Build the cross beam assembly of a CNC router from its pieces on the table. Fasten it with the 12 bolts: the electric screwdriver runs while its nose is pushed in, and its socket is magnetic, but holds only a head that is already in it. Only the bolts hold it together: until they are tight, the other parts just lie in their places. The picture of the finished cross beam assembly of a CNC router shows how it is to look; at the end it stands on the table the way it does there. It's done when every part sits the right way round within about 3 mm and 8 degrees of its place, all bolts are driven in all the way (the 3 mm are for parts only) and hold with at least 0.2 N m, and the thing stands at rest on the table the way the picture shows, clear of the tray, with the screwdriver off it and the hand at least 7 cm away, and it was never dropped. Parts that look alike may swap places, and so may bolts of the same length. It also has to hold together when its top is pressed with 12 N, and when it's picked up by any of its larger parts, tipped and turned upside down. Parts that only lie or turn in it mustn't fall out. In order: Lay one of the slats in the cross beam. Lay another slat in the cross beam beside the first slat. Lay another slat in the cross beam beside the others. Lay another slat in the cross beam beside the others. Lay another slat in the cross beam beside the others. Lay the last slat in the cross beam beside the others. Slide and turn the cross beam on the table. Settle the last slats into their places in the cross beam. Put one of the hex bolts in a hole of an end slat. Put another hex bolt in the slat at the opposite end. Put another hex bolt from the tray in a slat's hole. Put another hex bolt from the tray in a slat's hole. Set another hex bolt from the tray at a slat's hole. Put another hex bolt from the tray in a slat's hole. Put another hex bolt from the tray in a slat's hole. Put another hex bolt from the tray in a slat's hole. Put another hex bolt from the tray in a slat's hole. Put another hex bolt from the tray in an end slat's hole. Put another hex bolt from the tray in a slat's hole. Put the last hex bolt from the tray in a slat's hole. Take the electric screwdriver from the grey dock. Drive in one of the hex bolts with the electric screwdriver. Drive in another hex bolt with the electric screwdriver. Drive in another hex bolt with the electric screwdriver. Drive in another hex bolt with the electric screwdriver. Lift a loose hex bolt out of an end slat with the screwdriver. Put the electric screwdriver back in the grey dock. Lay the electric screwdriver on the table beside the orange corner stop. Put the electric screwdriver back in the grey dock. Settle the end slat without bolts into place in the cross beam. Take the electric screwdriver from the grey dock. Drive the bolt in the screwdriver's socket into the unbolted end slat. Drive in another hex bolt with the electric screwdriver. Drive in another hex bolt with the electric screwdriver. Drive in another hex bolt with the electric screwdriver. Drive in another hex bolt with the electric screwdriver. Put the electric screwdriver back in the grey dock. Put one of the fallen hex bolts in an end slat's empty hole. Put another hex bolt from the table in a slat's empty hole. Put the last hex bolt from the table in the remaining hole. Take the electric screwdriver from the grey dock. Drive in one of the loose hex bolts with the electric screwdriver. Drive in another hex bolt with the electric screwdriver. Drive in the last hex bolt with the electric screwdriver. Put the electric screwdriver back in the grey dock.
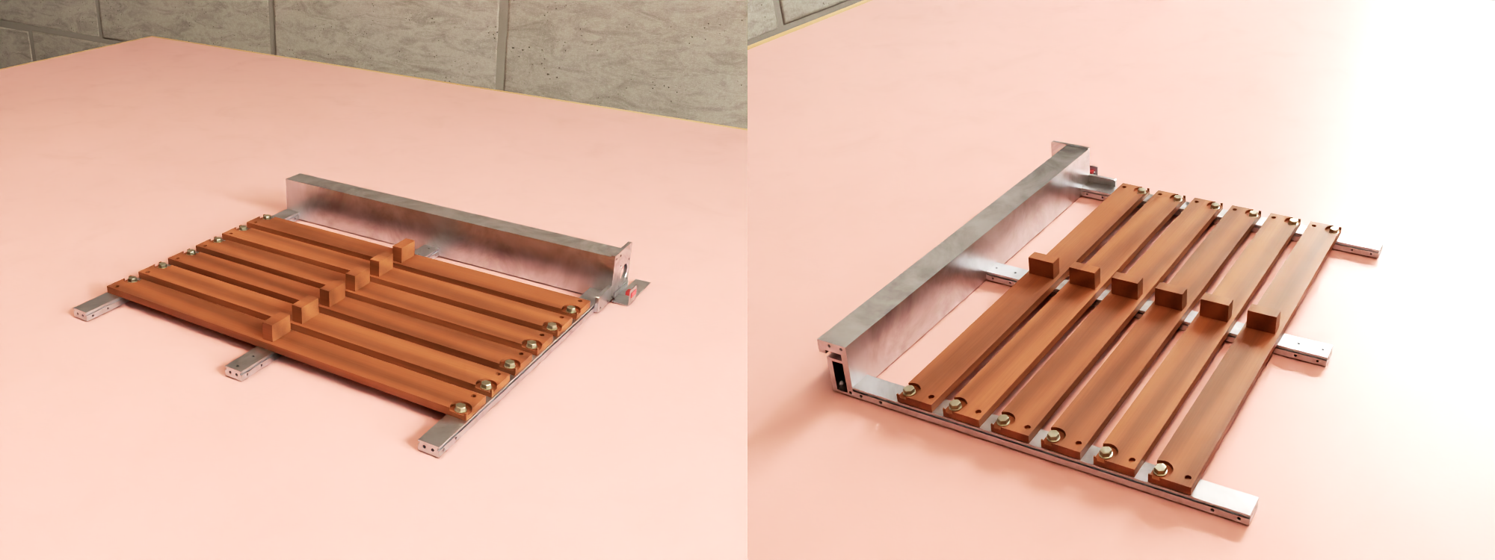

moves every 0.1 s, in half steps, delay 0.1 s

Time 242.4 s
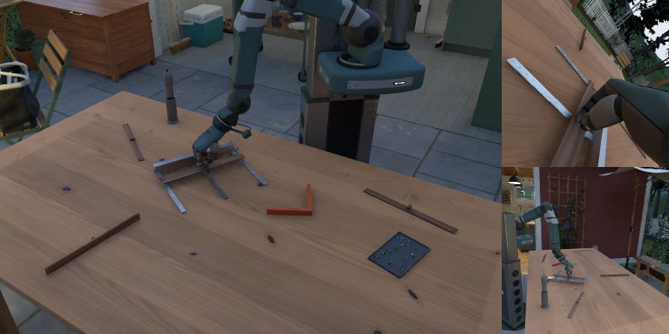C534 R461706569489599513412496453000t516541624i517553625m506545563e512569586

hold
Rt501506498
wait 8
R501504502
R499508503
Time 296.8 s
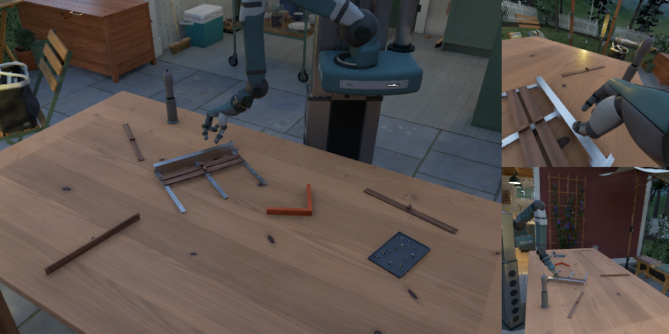C534 R464698603471587459418500558014t515526624i515568625m506543574e508566610

B501500435
R501500497 B501500442
R500500484500496500500 B500500455
R499500469500492500500 B500500470
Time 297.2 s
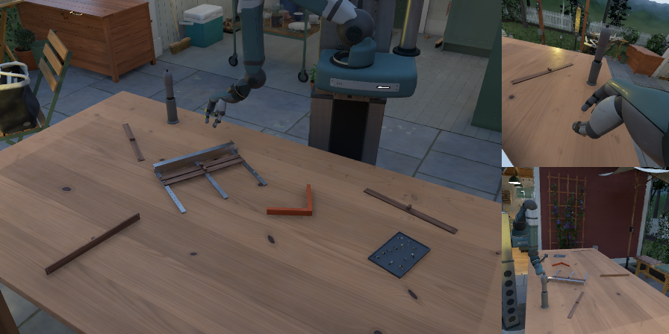C534 R463698630463587467433500574014t515526624i515568625m506543574e508566627

R496500454500488500500 B501500487
R497500447500486500500
R498500454500488500500
R500498470
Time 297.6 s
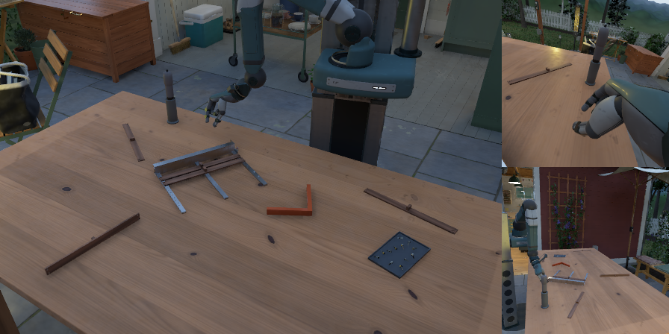C534 R463698628464587466432500573014t515526624i515568625m506543574e507566626

R499498485500496500500
R498500492
hold
hold
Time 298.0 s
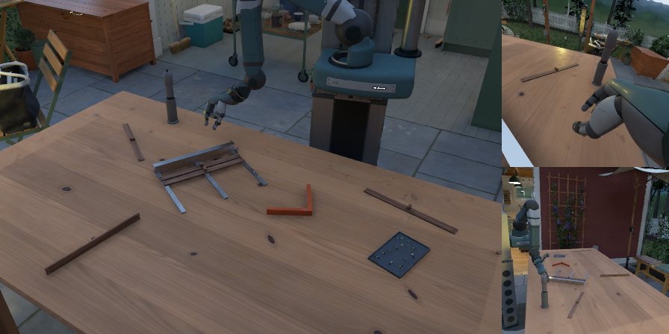C534 R463698623465587465429500570014t515526624i515568625m506543574e506566623

hold
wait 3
R498492501
R492474502
R474466503
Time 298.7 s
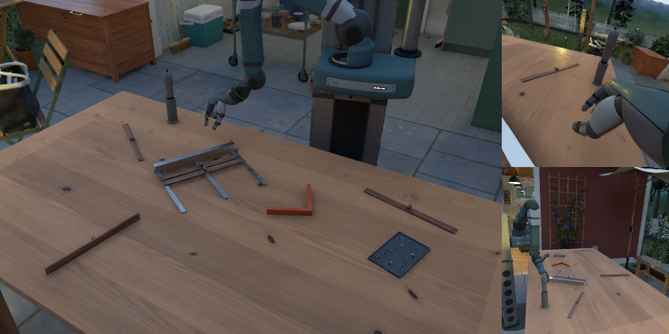C534 R462697623465587465429500570014t515526624i515568625m506543574e506565623

R446476506500498500500
R419488510
R405494513
R402496512
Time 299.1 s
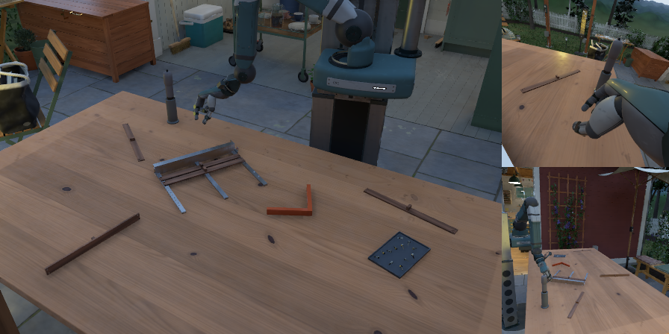C534 R451692624465587465428500570014t515526624i515568625m506543574e508562622

R400496513500498500500
R398496514
R402496516
R402498516
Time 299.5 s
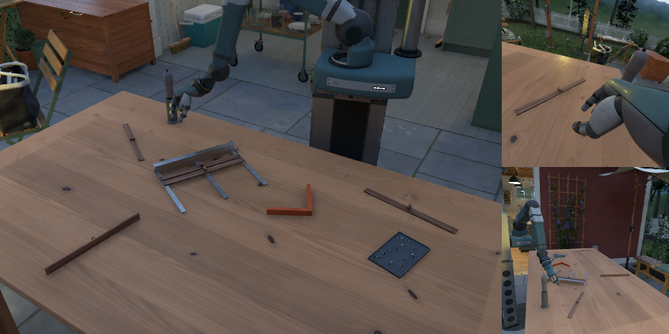C534 R429692627466587464428500569014t515526624i515568625m506543574e505567621

R402498516
R406504515501500502500
R415514514
R434524513501500502500
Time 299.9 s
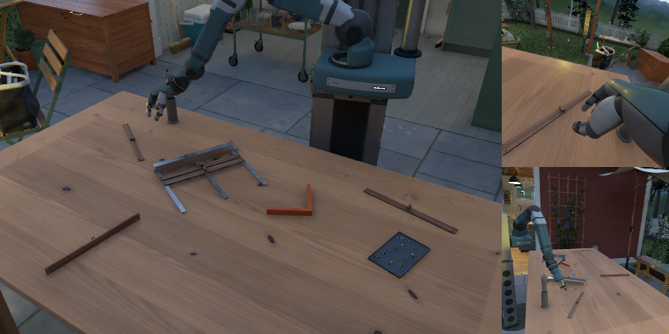C534 R406692630467587464427500569014t515526624i515568625m506543574e499580622

R461536507
R481542503
R495540503
R501528502
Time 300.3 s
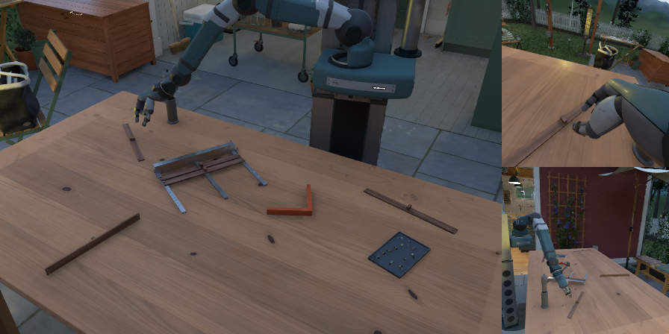C534 R398699631467587464427500568014t515526624i515568625m506543574e497589622

R503512501
hold
R501500502
hold
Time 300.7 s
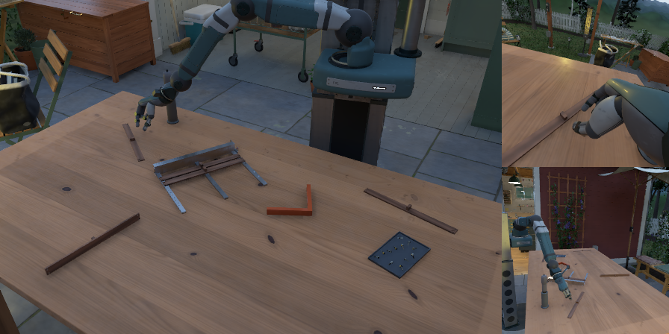C534 R398702631466587464427500568014t515526624i515568625m506543574e496592622

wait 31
Rt500501500i500498500
Rt502509494i500495501
Rt504518481i501489501
Rt505517467i501484500
Rt504509465i501485499
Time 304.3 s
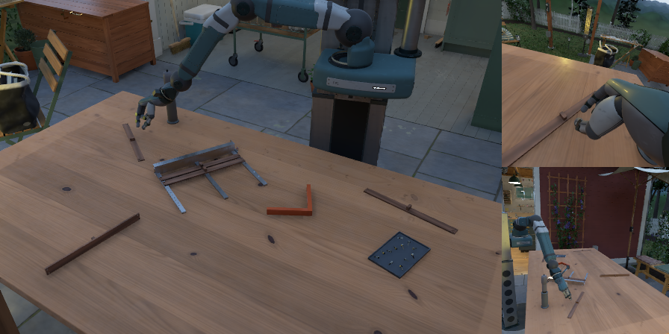C534 R398702631466587464427500568002t517537617i516564626m506543574e496592622

Rt502500477i501492499
Ri500498499
Rt500499496i501497499
Rt500499497
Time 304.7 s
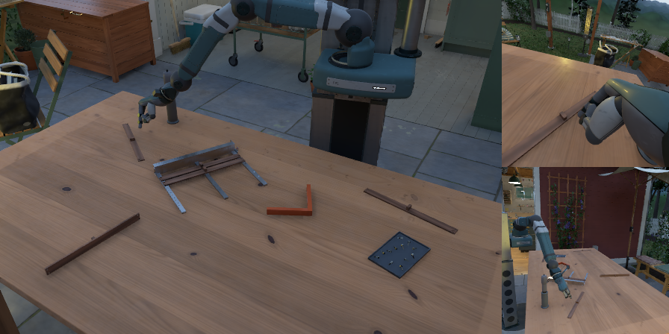C534 R398702631466587464427500568000t521545584i517550625m506543574e496592622

Rt500500498
R499500498t500500498
R498500488506492499500
R495502473514482497500
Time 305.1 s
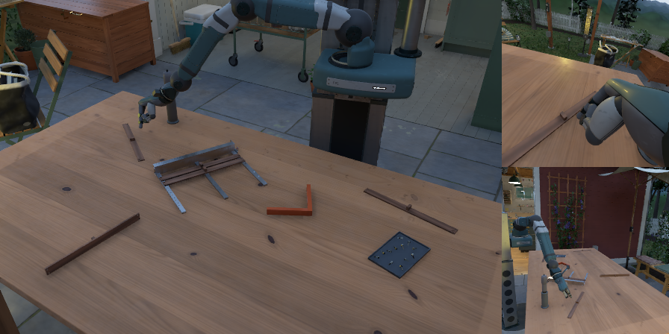C534 R398703631466587464427500568000t521543581i518546624m506543574e496593622

R491502466519476497500
R490502465521474498500
R492500468521472498500
R495500469521474498500
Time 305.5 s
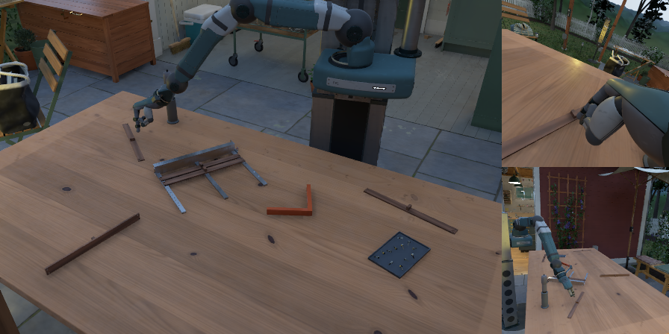C534 R396703624474592472415492553000t521543581i518546624m506543574e496594619

R496502468521474498500
R496502471523472497500
R496500471523472497500
R497500470521474498500
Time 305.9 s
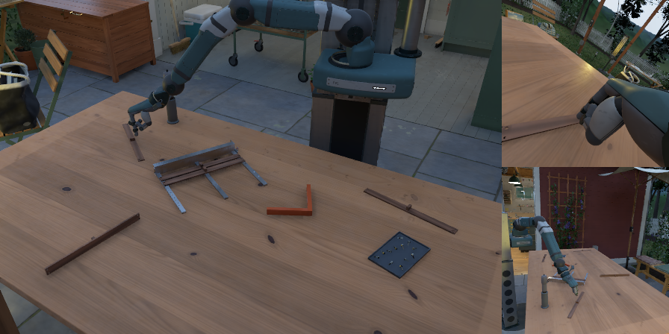C534 R395704618481597484406487532000t521543581i518546624m506543574e495594616

R496500468520474499500
R494498464520474499500
R494500455518474499500
R496502446515476499500
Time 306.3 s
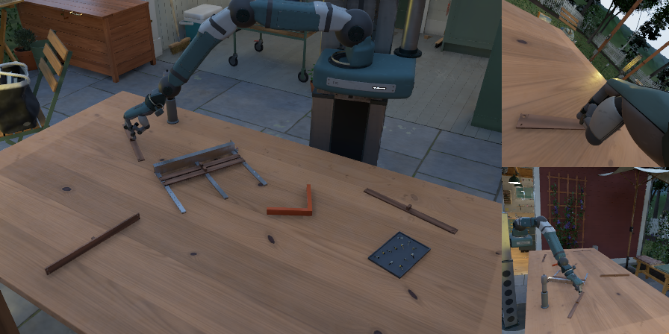C534 R394703612484599496402485511000t521543581i518546624m506543574e495595612

R497506436511480499500
R497508431504486500500
R499524444500492500500
R502540470498496501500
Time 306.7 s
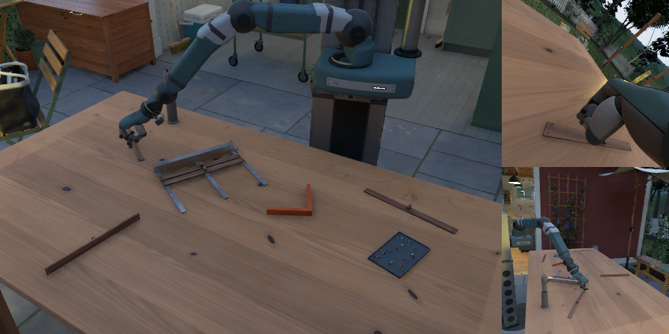C534 R394705598485599500401485496000t521543581i518546624m506543574e494597606

R508536489
R515524503
R514510506500500500500
R509504504
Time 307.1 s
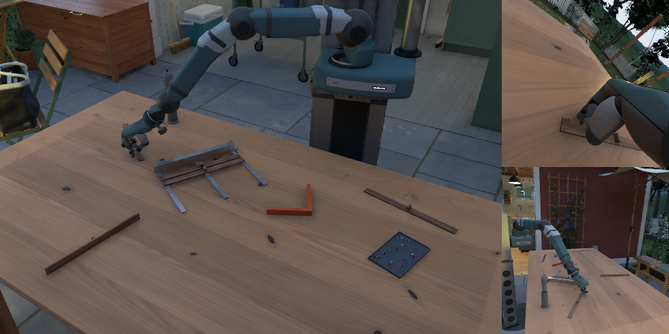C534 R396712597485599500401485496000t521543581i518546624m506543574e494601604

R518502508500502500500
R533500514
R541500517500502500500i499502501
R541502517500502500500
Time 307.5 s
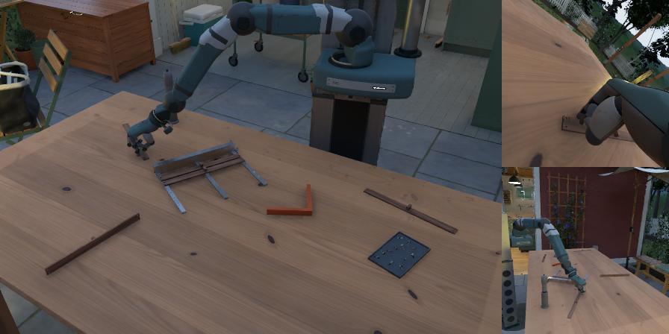C534 R402712599485599500401485497000t521543581i518546624m506543574e494597606

R538502520500504500500
R540502524499504498500
R539502527499504498500
R538502527501504497500
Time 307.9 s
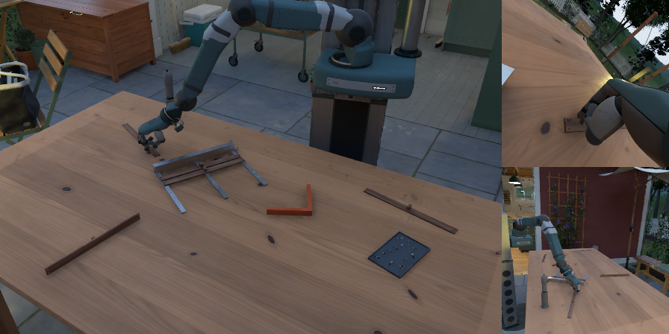C534 R410712603484599500401484500000t521544580i517549625m506543574e495592607

R538500527502504499500
R536500528500504500500i500498500
R532500530500506500500
R530500531499506498500
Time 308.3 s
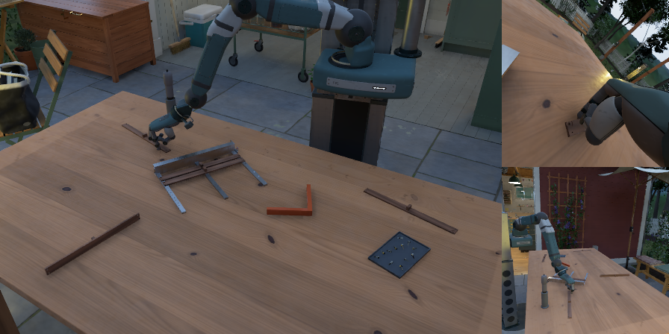C534 R418712609484599501401484503000t521544580i517548625m506543574e496588610

R530500531499506498500
R529498532500506500500i500501501
R517488518
R501476502
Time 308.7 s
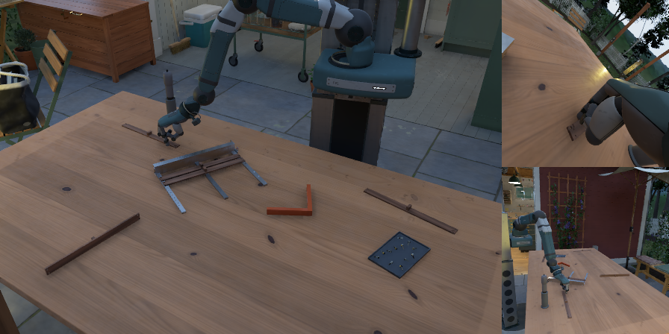C534 R424712616485599501401485507000t521544580i517547624m506543574e497585614

R483462511502502499500
R468448533500504500500i500499500
R473460530500504500500i500501500
R489482513
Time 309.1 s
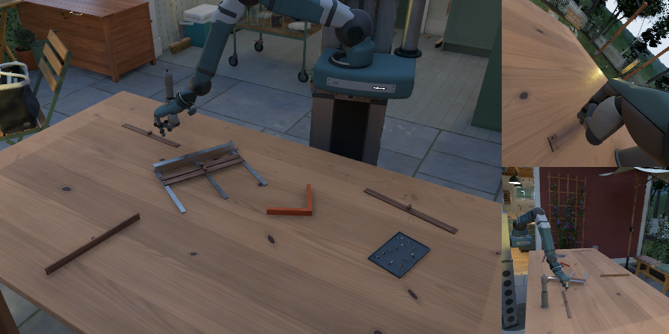C534 R419703620484599502402484509000t521544580i517548624m506543574e499579615

hold
Ri499502501
Ri499502501
hold
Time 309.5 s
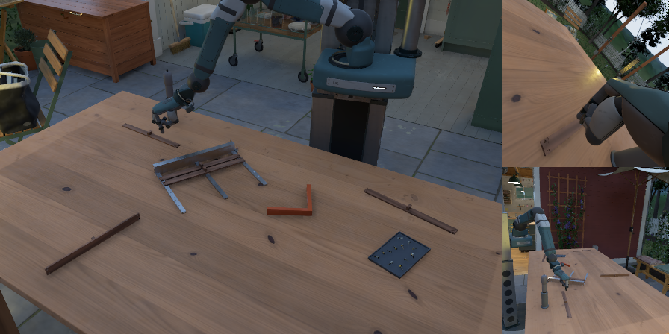C534 R419702620485599502402484509000t521544580i517547624m506543574e499578616

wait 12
Ri500502500
Rt500501509i499511503
Rt498492529i497527505
Rt495468542i497547502
Rt495450533i499544498
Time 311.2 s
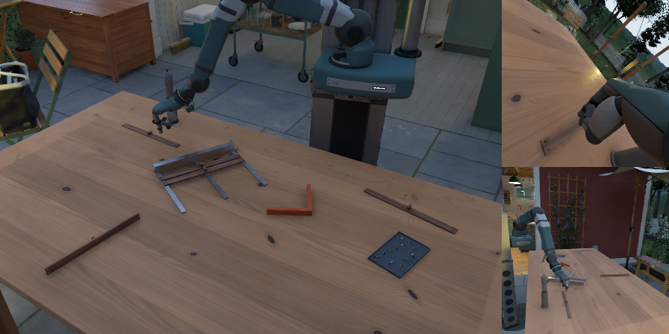C534 R419702620485599502402484509000t520544592i516557627m506543574e499578616

Rt496453514
Rt499473500i501516496
Rt500489498
Rt500496499
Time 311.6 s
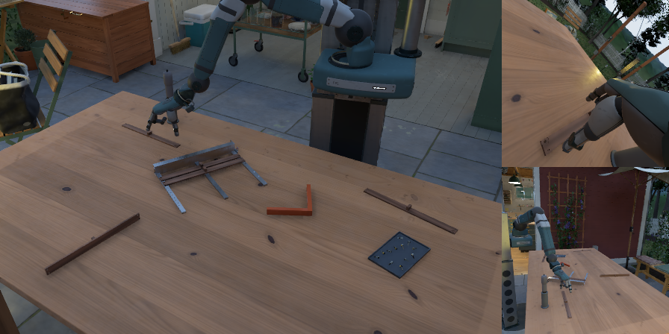C534 R419702620485599502402484509065t515492624i515601625m506543574e499578616

hold
R500496500499502498500t500509501i500491501
R499480503495506498500t500511501i499483501
R499462507488512499500t500514501i500485501
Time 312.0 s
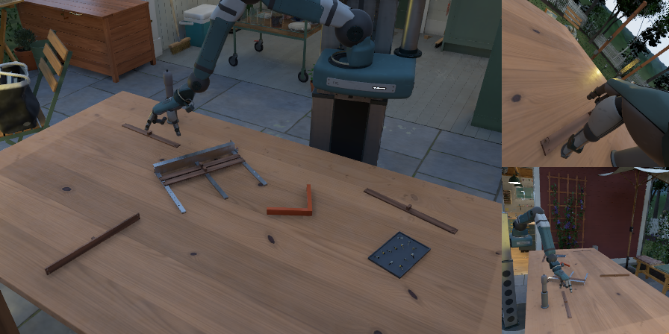C534 R419702620485599501402485510067t515491624i516603625m506543574e499578616

R493458520484520500500t500512500i500487500
R486464533481526499500t500511500i500487500
R481476540479528500500t500511500i500488500
R479486545479528500500t500511500i500488500
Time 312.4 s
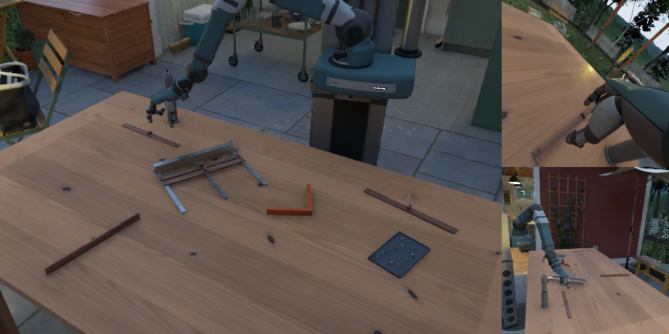C534 R417694624485599492404488525041t515507625i515582625m506543574e502573618

R481494549481528499500t500510500i500489500
R483498548481528499500t500509500i500495500
R482506551479530500500t500509500i500496500
R483512552480530501500t500502499i500495499
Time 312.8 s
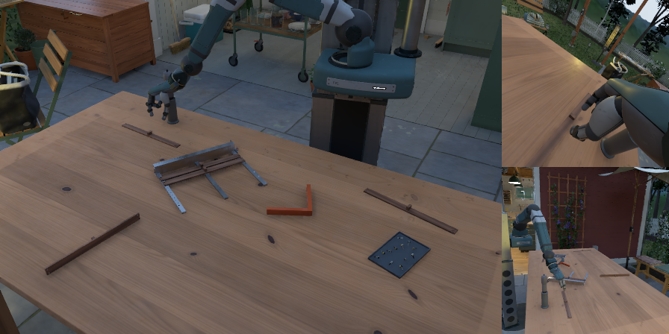C534 R413692633483597481412494547022t515519625i515570625m506543574e502574623

R485524544487522500500t501509498i502486497m500500498
R490534533491514500500t501517495i502480494m501500497
R494536519t501516496i502484495m501500497
R499530510t501508498i501495498m500500497
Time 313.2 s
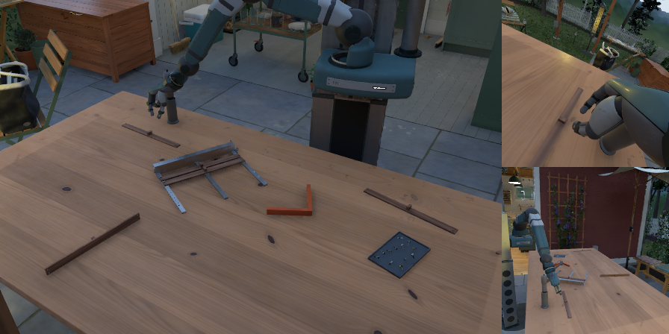C534 R409697642479594473421500562005t516530623i517556622m506543572e500581627

R502516504t499490504i498517505m500500502
R501506502500500500500
R500500500
Rm500500502
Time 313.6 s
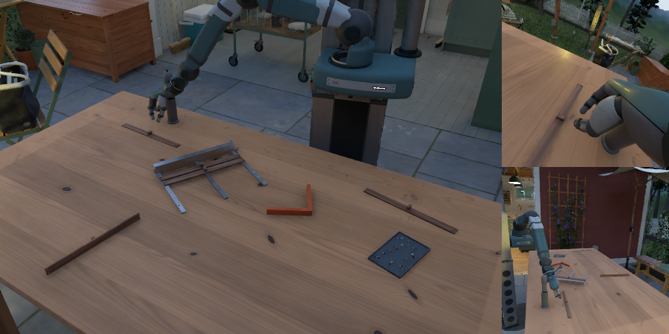C534 R409701643479594473422500562008t516530624i516563625m507543572e499585628

hold
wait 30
Rt500502500
R493504490i500498500
R484510479500496500500
